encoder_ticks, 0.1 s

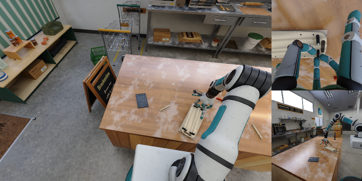R joints 26 53 88 0 39 57, 593 -254 61, 0 0 -100, 13 -99 0, 17, tips 0 -16 132, 109 -36 133, 9 13 132, -10 13 133, -112 -37 129. Torso joints 720. Base. Camera 18 196 900, 61 9 -78, 15 -99 0
2339,2657,3050,2052,2487,2692,17,0,-16,132,109,-36,133,9,13,132,-10,13,133,-112,-37,129,720,0,0,2048

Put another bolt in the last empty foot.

2306,2636,3092,2052,2466,2714,17,0,-16,132,112,-37,130,10,13,132,-9,13,133,-112,-37,129,720,0,0,2048
